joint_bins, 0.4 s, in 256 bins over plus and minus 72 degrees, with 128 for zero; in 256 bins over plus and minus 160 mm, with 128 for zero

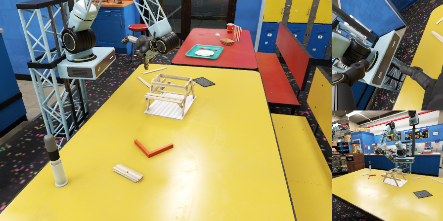R joints 24 28 4 121 16 102 -28, 364 -31 350, -75 59 -29, 56 35 -75, 70, tips 0 -56 176, 30 125 157, 0 37 166, -30 125 157. Torso joints 505. Base. Camera 729 -1325 729, -13 86 -49, 99 14 -1

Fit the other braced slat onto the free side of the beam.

118 117 144 133 117 124 104 71 128 138 117 128 128 128 128 120 127 128 128 128 128 128 128 128
